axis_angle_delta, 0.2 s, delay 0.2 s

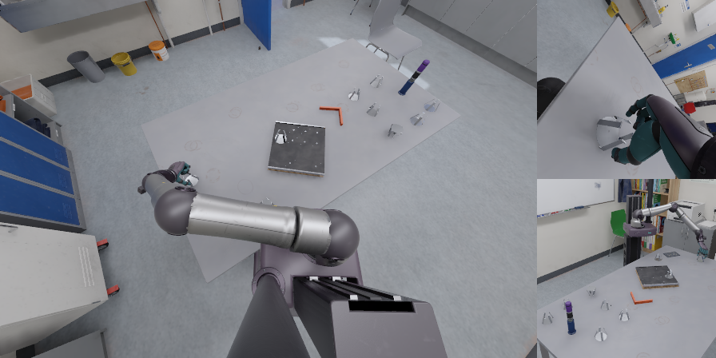R 372 562 51, 10 -29 -95, 94 33 0, 43, tips 15 7 124, 15 86 126, 6 43 74, -10 40 66, -21 39 59. Base. Camera 1 158 848, 42 0 -91, 1 -100 0

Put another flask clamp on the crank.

gripper: 2.5; thumb: 0.0 1.4 0.0; index: 0.0 -1.2 0.0; middle: 0.0 0.0 0.0; ring: 0.0 0.0 0.0; little: 0.0 0.0 0.0
